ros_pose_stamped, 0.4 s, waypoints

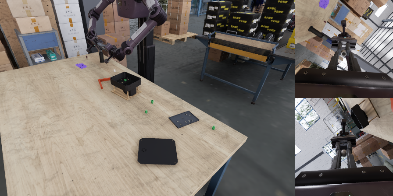R 397 91 1000, 0 100 0, -50 0 -86, 14. L 396 125 1001, 0 -100 0, 50 0 86, 28. Base. Camera 955 1331 1394, -53 -64 -55, -78 63 1
right_pose: {position: {x: 0.3972, y: 0.0909, z: 0.9997}, orientation: {x: -0.683, y: 0.184, z: 0.186, w: 0.682}}
right_gripper: {position: 0.0144}
left_pose: {position: {x: 0.3960, y: 0.1251, z: 1.0012}, orientation: {x: 0.684, y: 0.185, z: -0.185, w: 0.682}}
left_gripper: {position: 0.0276}
base: {forward: 0.0000, left: 0.0000, turn_left: 0.000}

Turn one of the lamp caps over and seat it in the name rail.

right_pose: {position: {x: 0.3972, y: 0.0910, z: 0.9997}, orientation: {x: -0.683, y: 0.184, z: 0.186, w: 0.682}}
right_gripper: {position: 0.0000}
left_pose: {position: {x: 0.3967, y: 0.1176, z: 1.0012}, orientation: {x: 0.684, y: 0.185, z: -0.184, w: 0.682}}
left_gripper: {position: 0.0000}
base: {forward: -0.0001, left: -0.0001, turn_left: 0.000}
